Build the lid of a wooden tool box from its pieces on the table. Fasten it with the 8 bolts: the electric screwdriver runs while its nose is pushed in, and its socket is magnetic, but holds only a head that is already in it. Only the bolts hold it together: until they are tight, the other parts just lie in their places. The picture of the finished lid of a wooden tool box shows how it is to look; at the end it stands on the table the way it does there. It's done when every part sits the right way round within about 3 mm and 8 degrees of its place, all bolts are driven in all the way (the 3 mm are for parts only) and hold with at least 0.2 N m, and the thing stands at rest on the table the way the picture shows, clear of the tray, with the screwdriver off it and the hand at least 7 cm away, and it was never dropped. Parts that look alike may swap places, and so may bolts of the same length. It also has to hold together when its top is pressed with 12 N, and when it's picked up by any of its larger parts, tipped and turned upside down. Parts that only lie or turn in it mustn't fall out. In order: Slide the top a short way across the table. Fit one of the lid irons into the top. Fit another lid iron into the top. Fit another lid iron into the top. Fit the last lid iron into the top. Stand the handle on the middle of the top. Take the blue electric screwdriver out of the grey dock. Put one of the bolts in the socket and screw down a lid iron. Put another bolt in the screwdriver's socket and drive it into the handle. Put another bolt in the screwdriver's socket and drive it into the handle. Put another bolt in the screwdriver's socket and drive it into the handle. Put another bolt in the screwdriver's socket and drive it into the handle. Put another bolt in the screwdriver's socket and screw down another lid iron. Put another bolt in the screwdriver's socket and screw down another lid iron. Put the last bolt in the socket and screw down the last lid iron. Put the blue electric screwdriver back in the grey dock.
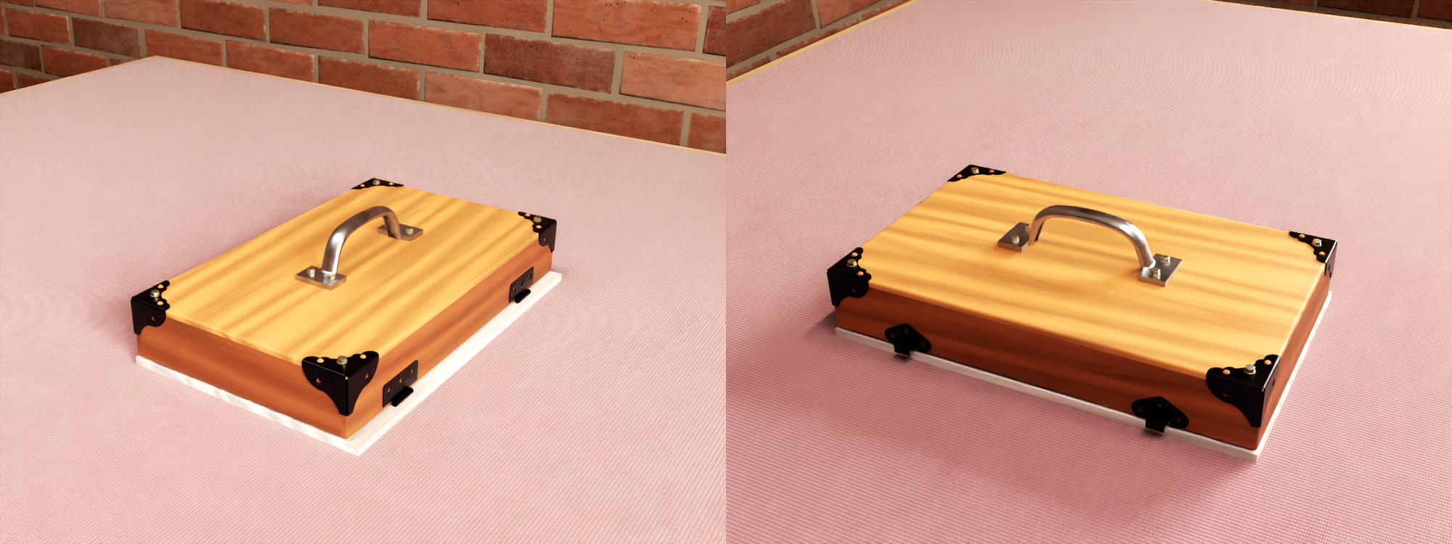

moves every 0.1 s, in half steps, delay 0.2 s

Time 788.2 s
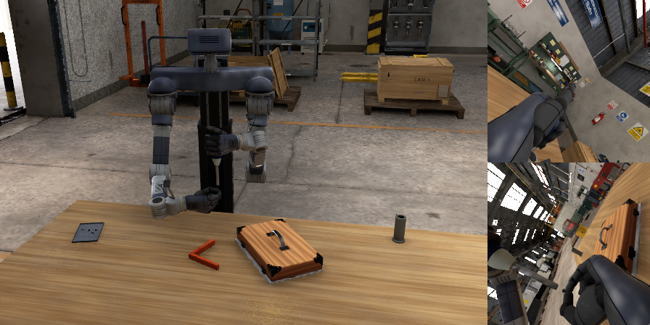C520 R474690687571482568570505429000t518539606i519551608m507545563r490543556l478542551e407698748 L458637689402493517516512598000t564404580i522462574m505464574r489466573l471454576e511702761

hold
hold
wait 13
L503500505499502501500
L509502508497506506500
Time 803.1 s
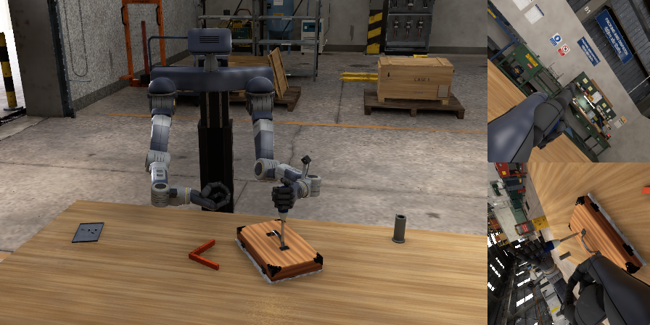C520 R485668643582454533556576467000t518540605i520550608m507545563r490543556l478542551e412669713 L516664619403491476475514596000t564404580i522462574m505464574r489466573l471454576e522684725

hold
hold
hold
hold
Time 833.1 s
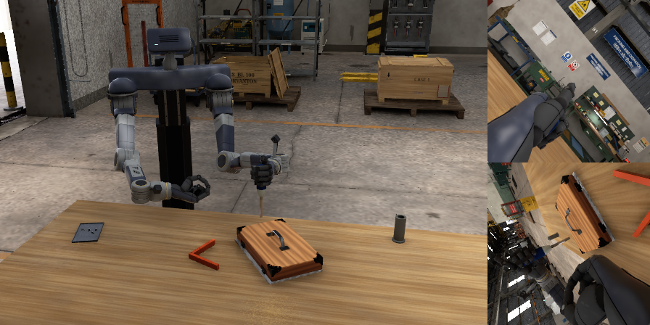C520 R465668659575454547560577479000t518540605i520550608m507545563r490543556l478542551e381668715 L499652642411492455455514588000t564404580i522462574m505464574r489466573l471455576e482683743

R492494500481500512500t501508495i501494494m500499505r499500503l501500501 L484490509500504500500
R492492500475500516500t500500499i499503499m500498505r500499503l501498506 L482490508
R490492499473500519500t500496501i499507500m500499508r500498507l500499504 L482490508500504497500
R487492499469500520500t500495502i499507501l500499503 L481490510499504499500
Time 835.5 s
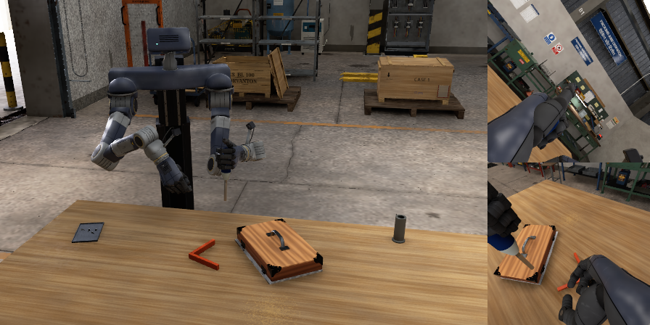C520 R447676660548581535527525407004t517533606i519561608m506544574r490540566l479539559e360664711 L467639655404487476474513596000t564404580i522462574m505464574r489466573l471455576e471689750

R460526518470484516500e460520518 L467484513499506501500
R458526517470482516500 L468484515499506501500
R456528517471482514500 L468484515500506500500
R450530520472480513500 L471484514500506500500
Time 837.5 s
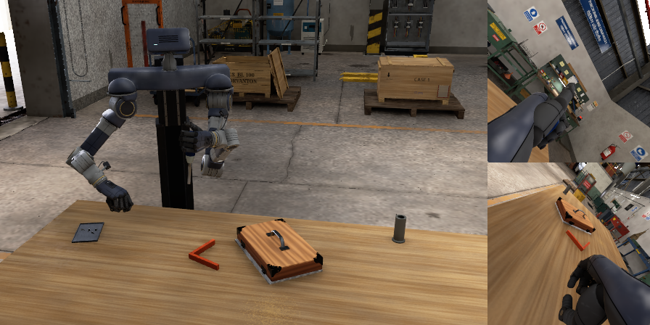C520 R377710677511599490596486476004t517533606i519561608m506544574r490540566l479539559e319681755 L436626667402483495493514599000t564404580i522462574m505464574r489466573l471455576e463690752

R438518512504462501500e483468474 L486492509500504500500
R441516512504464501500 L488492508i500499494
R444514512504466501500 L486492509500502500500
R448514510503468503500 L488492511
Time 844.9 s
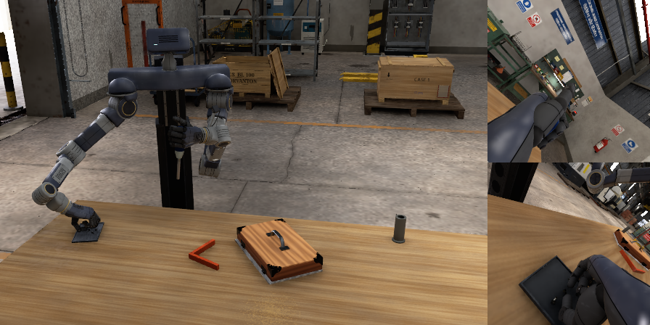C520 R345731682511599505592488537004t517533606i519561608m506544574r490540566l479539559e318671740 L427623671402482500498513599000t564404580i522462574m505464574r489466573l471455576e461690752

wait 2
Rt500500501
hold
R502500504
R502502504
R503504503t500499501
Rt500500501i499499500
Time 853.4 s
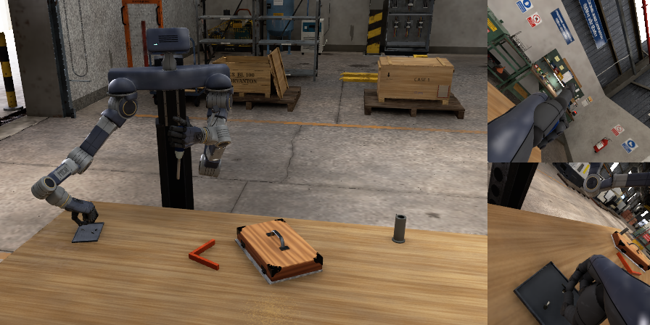C520 R346723682511599506592488536000t518539606i519552608m506545563r490543556l478542551e324678741 L427623671402482500498513599000t564404580i522462574m505464574r489466573l471455576e461690752

R562490499522520506500 L503498503
R568490499523524504500 L503498503500502500500
R568490499526524504500e520502483
R568488499527522503500
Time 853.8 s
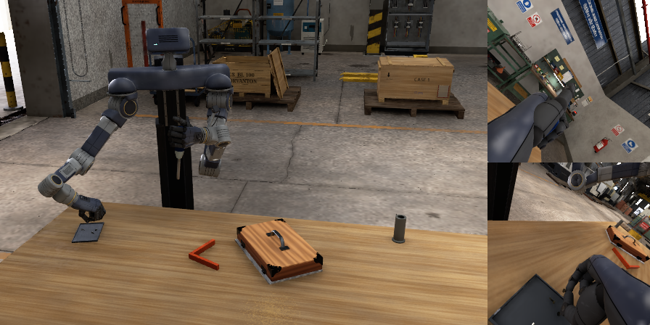C520 R357720682509598518597487522000t518539606i519552608m506545563r490543556l478542551e329679738 L427623671402482501498513599000t564404580i522462574m505464574r489466573l471455576e461690752

R565488499527522500500
R565490499528524498500 L503496503
R565490499528522498500
R564490501528520498500 L503498503
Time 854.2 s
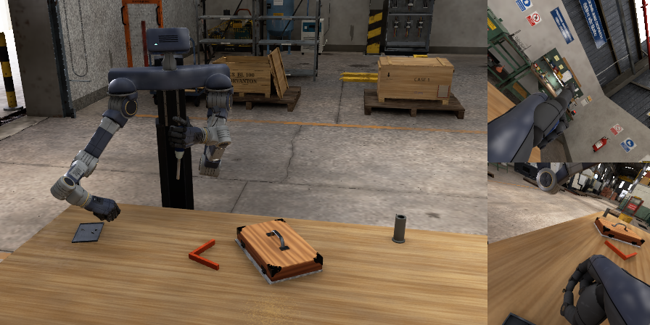C520 R373717682513591539599486500000t518539606i519552608m506545563r490543556l478542551e334680734 L428623671402481501499513599000t564404580i522462574m505464574r489466573l471455576e461690752

R562488502530520497500 L503498503
R561488501528520496500
R558490501529520494500
R557490502529520494500e519502490
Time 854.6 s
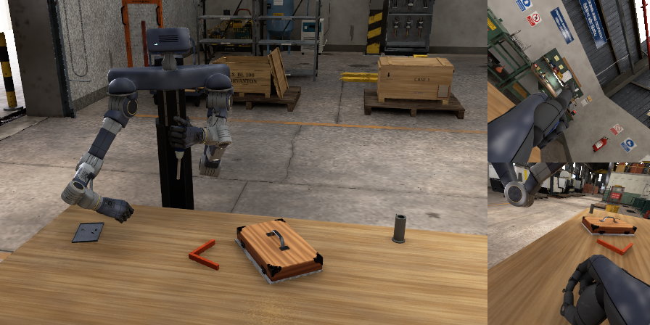C520 R386715682521582554598486484000t518539606i519552608m506545563r490543556l478542551e340681731 L428623671402481501499513599000t564404580i522462574m505464574r489466573l471455576e461690752

R558490504528518493500
R560492502529518491500
R558492504531518490500
R557492502531516490500
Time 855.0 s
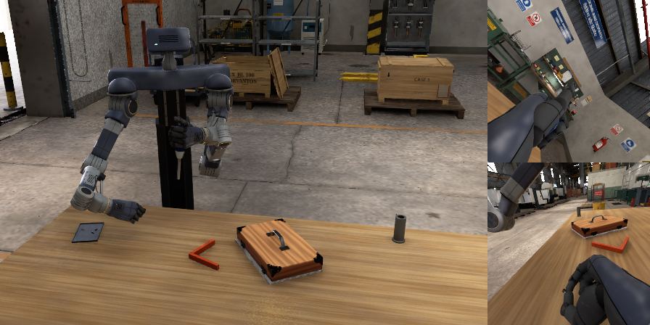C520 R399713683533567567594487467000t518539606i519552608m506545563r490543556l478542551e345682730 L428622671402481501499513599000t564404580i522462574m505464574r489466573l471455576e461690752

R555490504529516491500
R555490504528518490500 L503498503
R555490504529518488500
R555490501529516488500
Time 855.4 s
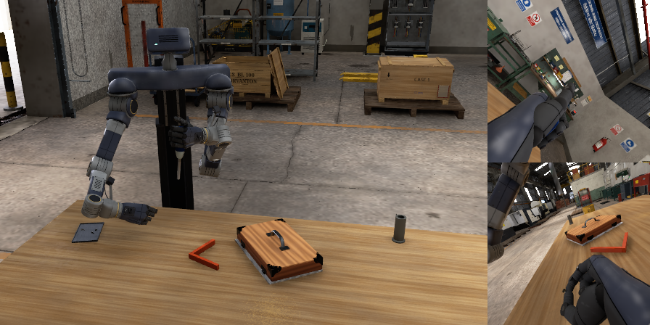C520 R412710683546548575588490453000t518539606i519552608m506545563r490543556l478542551e350685731 L428623671402481501499513599000t564404580i522462574m505464574r489466573l471455576e461690752

R557490502529516486500
R558490504529516486500
R558490504529516486500
R557490505526518486500e518516516 L501496501
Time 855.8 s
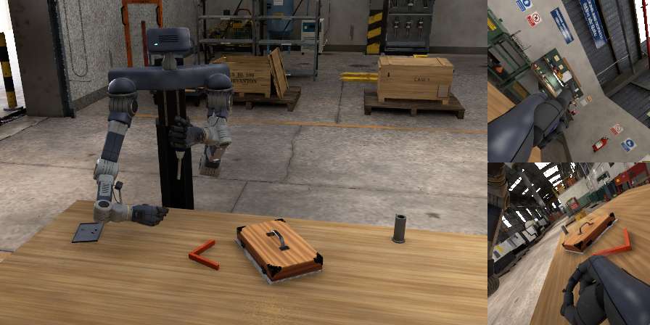C520 R426707683560522577579494439000t518539606i519552608m506545563r490543556l478542551e356688733 L428623670402481501499513599000t564404580i522462574m505464574r489466573l471455576e461690752

R554492505526516486500
R550492504523514486500
R546494503519514488500 L502498504
R541494505518512489500
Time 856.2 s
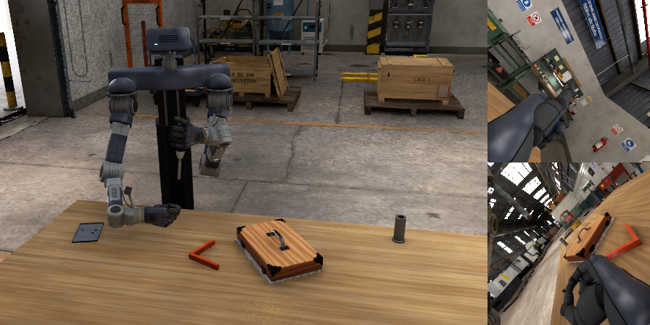C520 R437705683569503573573499431000t517539606i519552608m506545563r490543556l478542551e361691737 L428622670402481501499513599000t564404580i522462574m505464574r489466573l471455576e461689752

R536492505516510491500
R529494504512510492500
R521496503508508494500 L500498503
R516498503507504495500
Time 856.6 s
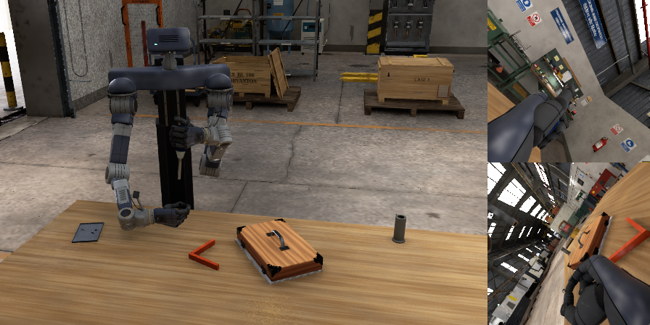C520 R446703684574488566567503425000t517539606i519552608m506545563r490543556l478542551e364694741 L429622670402481501499513599000t564404580i522462574m505464574r489466573l471455576e462689752

hold
R501498501500502500500
hold
hold
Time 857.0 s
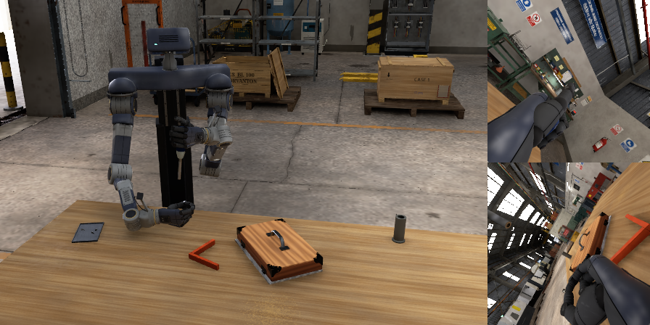C520 R449703683576484563564504424000t517539606i519552608m506545563r490543556l478542551e365695742 L429622670402481501499513599000t564404580i522462574m505464574r489466573l471455576e462689752

hold
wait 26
L502500504499502499500
L504508514497508497500
L507516525497514495500
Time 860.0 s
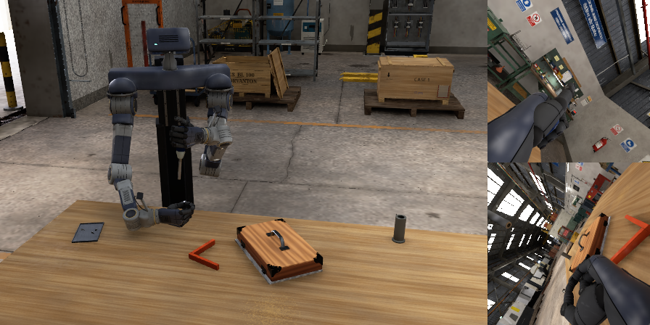C520 R449703683576484563564504423000t517539606i519552608m506545563r490543556l478542551e365695742 L429623671402481502499513599000t564404580i522462574m505464574r489466573l471455576e462689752

L510526533497520495500
L514534542495524493500
L516540549494528492500
L516542554491532492500
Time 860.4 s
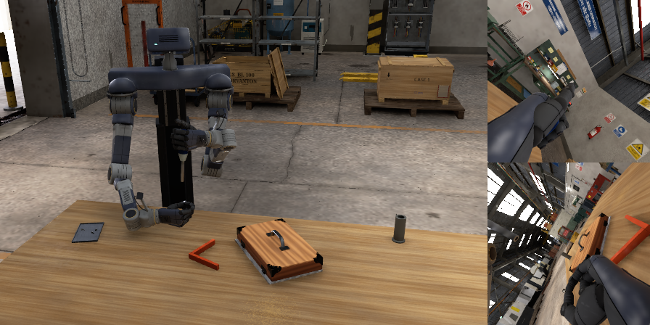C520 R449703683576484563564504423000t517539606i519552608m506545563r490543556l478542551e365695742 L431630679403486518516516597000t564404580i522462574m505464574r489466573l471455576e464691753

L517542553493532493500
L516540549494530492500
L511540539495524493500
L507540528494518495500
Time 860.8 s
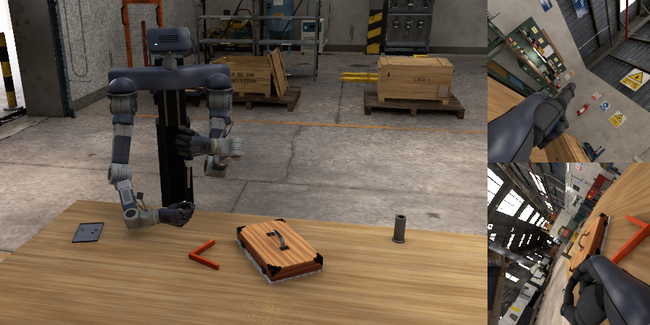C520 R449703683576484563564504423000t517539606i519552608m506545563r490543556l478542551e365695742 L435638689408491538535519592000t564404580i522462574m505464574r489466573l471455576e467692755

L502540518496512496500
L500538508
L499530504
L499522501
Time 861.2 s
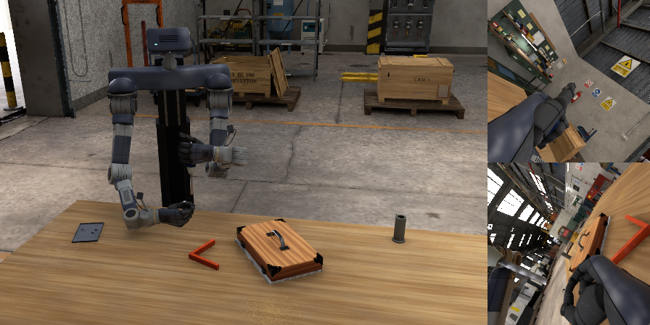C520 R449703683576484563564504423000t517539606i519552608m506545563r490543556l478542551e365695742 L436648693411493546544520588000t564404580i522462574m505464574r489466573l471455576e468694757

Rt501504497
hold
hold
hold
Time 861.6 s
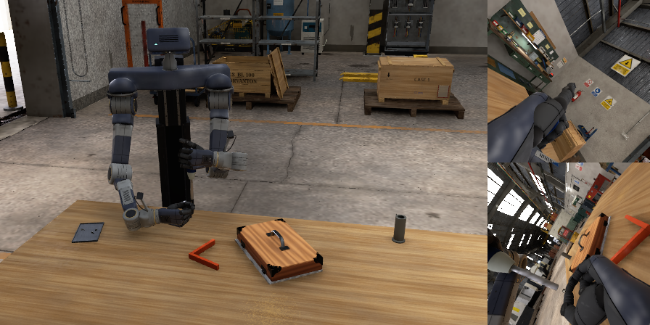C520 R449703683576484563564504423000t518539606i519552608m506545563r490543556l478542551e365695742 L436651693411493546544520588000t564404580i522462574m505464574r489466573l471455576e468694758

L500498503
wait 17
Ri500498499
hold
hold
hold
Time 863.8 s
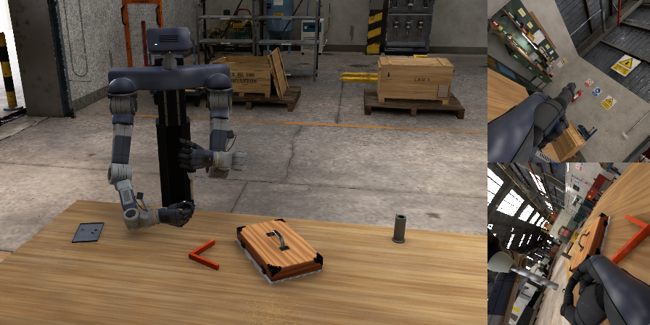C520 R449703683576484563564504423000t518539605i519552608m506545563r490543556l478542551e365695742 L436651693411493546544520588000t564404580i522462574m505464574r489466573l471455576e468694758

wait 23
L497500503
L496506502
L496508502
L497504503
hold
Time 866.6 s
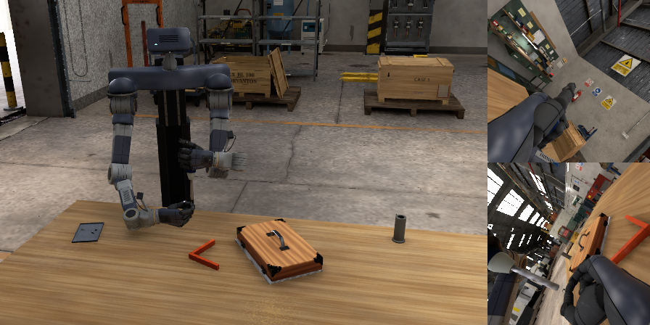C520 R449703683576484563564504423000t518539605i519552608m506545563r490543556l478542551e365695742 L435652693411493546544520588000t564404580i522462574m505464574r489466573l471455576e468695759

hold
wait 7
L499500501
L499502501
L500502503
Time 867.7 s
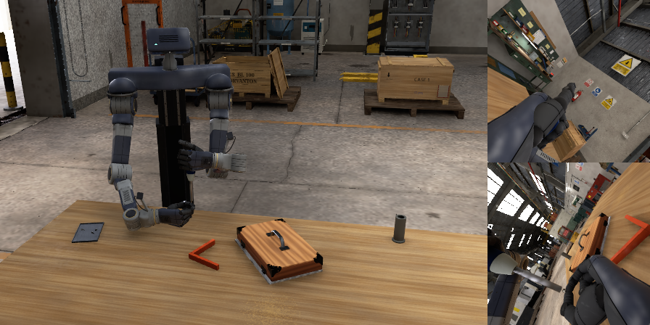C520 R449703683576484563564504423000t518539605i519552608m506545563r490543556l478542551e365695742 L435652693411493546544520588000t564404580i522462574m505464574r489466573l471455576e468695759

hold
L500500503
hold
hold
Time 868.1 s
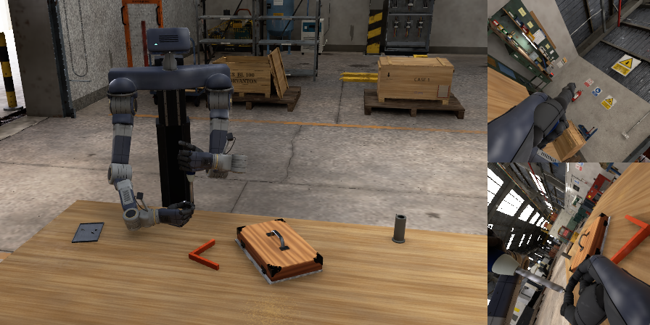C520 R449703683576484563564504423000t518539605i519552608m506545563r490543556l478542551e365695742 L435653693411493546544520588000t564404580i522462574m505464574r489466573l471455576e468695759

hold
L500498503
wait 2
L499498504
hold
L497498503
L497498500
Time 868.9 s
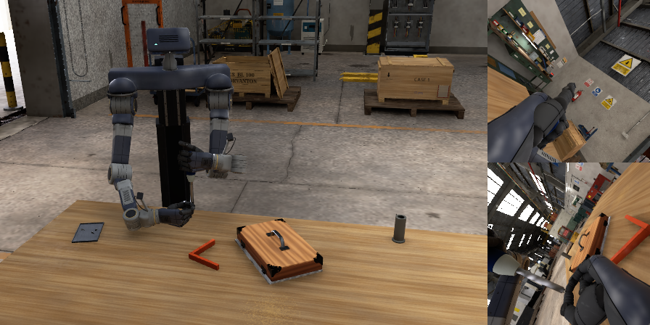C520 R449703683576484563564504423000t518539605i519552608m506545563r490543556l478542551e365695742 L435653693411493546544520588000t564404580i522462574m505464574r489466573l471455576e468695760

hold
L501498501
R500496503 L501498501
L501498501
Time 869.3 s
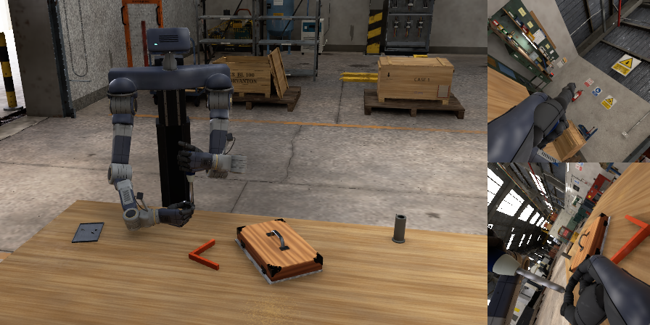C520 R449703683576484563564504423000t518539605i519552608m506545563r490543556l478542551e365695742 L435653693411493546544520588000t564404580i522462574m505464574r489466573l471455576e468695759

L502498504
hold
L499498504
hold
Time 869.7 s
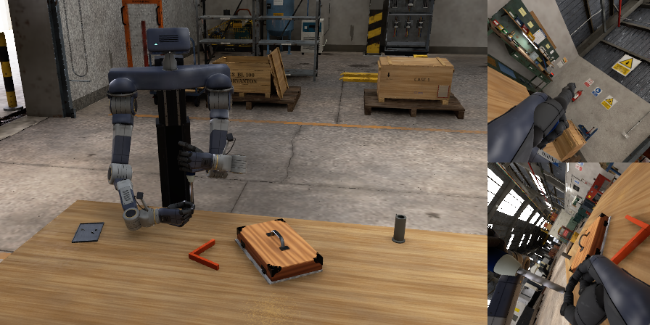C520 R449703683576484563564504423000t518539605i519552608m506545563r490543556l478542551e365695742 L435653693411493546544520588000t564404580i522462574m505464574r489466573l471455576e468695759

hold
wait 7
Rt500504498 L499496501
L500488503
L500480503
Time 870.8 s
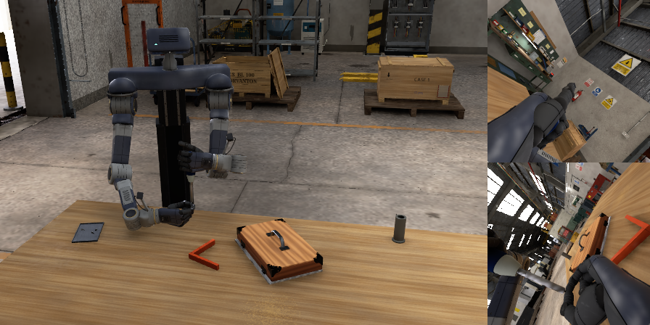C520 R449703683576484563564504423000t518539605i519552608m506545563r490543556l478542551e365695742 L435653693411493546544520588000t564404580i522462574m505464574r489466573l471455576e468695759

L500478503
Ri501496499 L499482504
R500500503t501502499i501495497 L499488504
Rt501503499 L500494503
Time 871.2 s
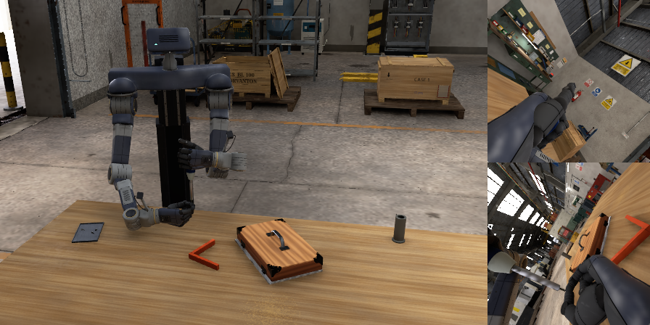C520 R449703683576484563564504423000t518541605i519551608m506545563r490543556l478542551e365695742 L435650693411493546544520588000t564404580i522462574m505464574r489466573l471455576e468694758

hold
Ri501496498
hold
hold
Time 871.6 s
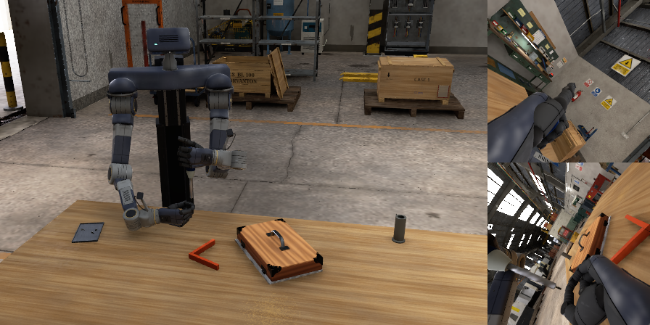C520 R449703684576484563564504423000t518540605i519550607m506545563r490543556l478542551e365695742 L435649693411493546544520588000t564404580i522462574m505464574r489466573l471455576e468694758

hold
Rt500504499
hold
hold
hold
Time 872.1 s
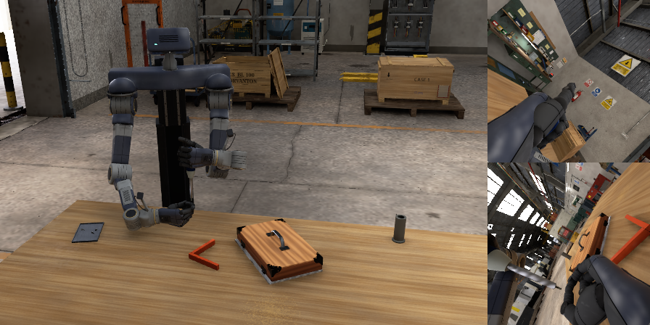C520 R449703684576484563564504423000t518541606i520550608m506545563r490543556l478542551e365695742 L435649693411493546544520588000t564404580i522462574m505464574r489466573l471455576e468694758

hold
hold
hold
hold
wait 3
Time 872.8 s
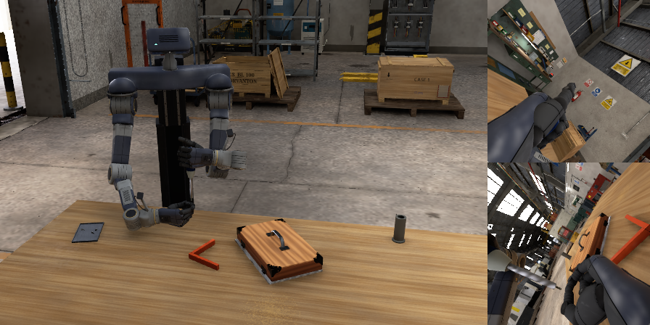C520 R449703684576484563564504423000t518541606i520550608m506545563r490543556l478542551e365695742 L435649693411493546544520588000t564404580i522462574m505464574r489466573l471455576e468694758

hold
hold
hold
hold
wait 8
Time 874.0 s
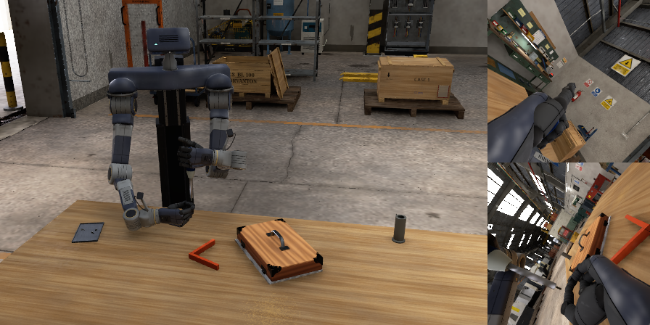C520 R449703684576484563564504423000t518541606i520550608m506545563r490543556l478542551e365695742 L435649693411493546544520588000t564404580i522462574m505464574r489466573l471455576e468694758

hold
hold
hold
hold
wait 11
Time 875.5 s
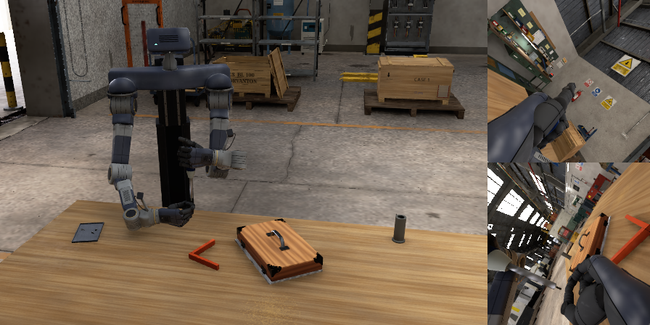C520 R449703684576484563564504423000t518541606i520550608m506545563r490543556l478542551e365695742 L435649693411493546544520588000t564404580i522462574m505464574r489466573l471455576e468694758

hold
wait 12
R500496500501500501500 L501490501
R505494497503498505500 L506478500499498499500
R509490492503498508500 L522476490499492499500
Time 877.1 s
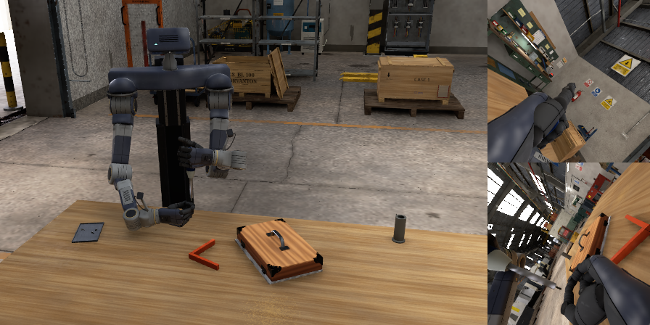C520 R449703683576484563564504423000t518541606i520550608m506545563r490543556l478542551e365695742 L435649693411493546544520588000t564404580i522462574m505464574r489466573l471455576e468694758

R512490489505498510500 L544490475500484500500
R513488488506500511500 L563502462501478499500
R515488486508500512500 L574506453501474499500
R516486485509498514500 L577508450501470499500
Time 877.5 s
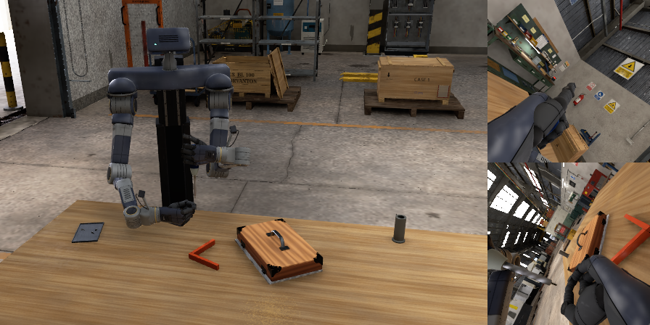C520 R451701681576486563565511424000t518541606i520550608m506545563r490543556l478542551e365693739 L442647689408493538536519591000t564404580i522462574m505464574r489466573l471455576e471692755

R519484482509498516500 L578508452501470499500
R520482480508498518500 L579510450501470499500
R519482479509498516500 L581508449501470499500
R517484481509498516500 L578508449501470499500
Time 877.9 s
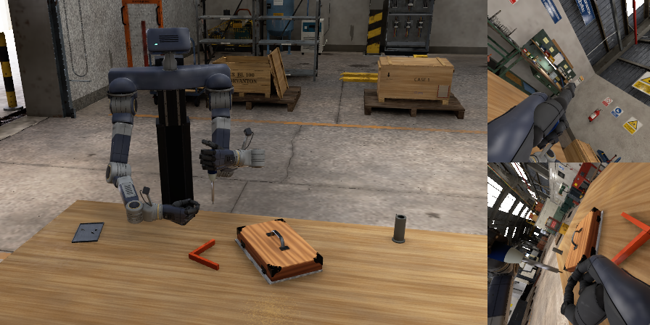C520 R455699677577491563563523426000t518541606i520550608m506545563r490543556l478542551e366690733 L459649676402493517516518597000t564404580i522462574m505464574r489466573l471455576e476690752

R517484481509498516500 L578508449501470499500
R517484483508498515500 L578508449500470500500
R516484485506498514500 L579508450501470499500
R512486487506498514500 L575510452501470499500
